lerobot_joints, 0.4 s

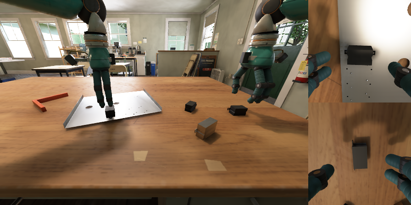R joints 86 71 -59 89 -93 89 36, 554 -314 80, 0 -1 -100, -100 -3 0, 70, tips 0 -44 146, 12 43 147, -12 43 147. L joints 103 58 -78 94 -89 82 78, 536 158 76, -1 0 -100, 95 32 -1, 79, tips 0 49 146, 12 -47 147, -12 -47 147. Torso joints 407. Base. Head 0 24. Camera 191 0 209, 91 0 -41, 0 -100 0
{"right_j1.pos": 85.9, "right_j2.pos": 70.8, "right_j3.pos": -59.2, "right_j4.pos": 89.1, "right_j5.pos": -93.4, "right_j6.pos": 88.5, "right_j7.pos": 35.7, "right_grip.pos": 56, "right_thumb_x.pos": 0.0, "right_thumb_y.pos": -44.2, "right_thumb_z.pos": 145.8, "right_index_x.pos": 11.5, "right_index_y.pos": 43.0, "right_index_z.pos": 146.6, "right_middle_x.pos": -11.5, "right_middle_y.pos": 42.8, "right_middle_z.pos": 146.7, "left_j1.pos": 102.6, "left_j2.pos": 57.7, "left_j3.pos": -78.4, "left_j4.pos": 94.2, "left_j5.pos": -89.0, "left_j6.pos": 82.1, "left_j7.pos": 77.8, "left_grip.pos": 63, "left_thumb_x.pos": 0.0, "left_thumb_y.pos": 48.5, "left_thumb_z.pos": 145.6, "left_index_x.pos": 11.5, "left_index_y.pos": -47.3, "left_index_z.pos": 146.6, "left_middle_x.pos": -11.5, "left_middle_y.pos": -47.4, "left_middle_z.pos": 146.6, "t1.pos": 406.6, "forward.pos": 0.0, "left.pos": 0.0, "turn_left.pos": 0.0, "pan.pos": 0.0, "tilt.pos": 24.1}

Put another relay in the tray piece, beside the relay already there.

{"right_j1.pos": 83.4, "right_j2.pos": 69.2, "right_j3.pos": -60.2, "right_j4.pos": 88.2, "right_j5.pos": -95.5, "right_j6.pos": 85.5, "right_j7.pos": 35.6, "right_grip.pos": 27, "right_thumb_x.pos": 0.0, "right_thumb_y.pos": -22.5, "right_thumb_z.pos": 141.9, "right_index_x.pos": 11.5, "right_index_y.pos": 24.3, "right_index_z.pos": 144.4, "right_middle_x.pos": -11.5, "right_middle_y.pos": 24.2, "right_middle_z.pos": 144.5, "left_j1.pos": 102.6, "left_j2.pos": 57.7, "left_j3.pos": -78.4, "left_j4.pos": 94.2, "left_j5.pos": -89.0, "left_j6.pos": 82.1, "left_j7.pos": 77.8, "left_grip.pos": 63, "left_thumb_x.pos": 0.0, "left_thumb_y.pos": 48.8, "left_thumb_z.pos": 145.5, "left_index_x.pos": 11.5, "left_index_y.pos": -47.7, "left_index_z.pos": 146.5, "left_middle_x.pos": -11.5, "left_middle_y.pos": -47.8, "left_middle_z.pos": 146.6, "t1.pos": 406.6, "forward.pos": 0.0, "left.pos": 0.1, "turn_left.pos": 0.0, "pan.pos": 0.0, "tilt.pos": 24.2}
